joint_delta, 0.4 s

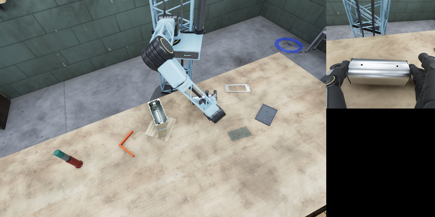R joints -3 71 41 101 -19 78 -53, 370 288 39, -80 -27 -53, -33 94 1, 132, tips 0 -81 176, 30 94 176, 0 75 178, -30 96 176. Torso joints 515. Base. Camera 1110 251 970, -53 -20 -82, -21 97 -10

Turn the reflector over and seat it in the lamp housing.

R501491504504505505502485t500506502i500500500m500491501r500498501 B500500500
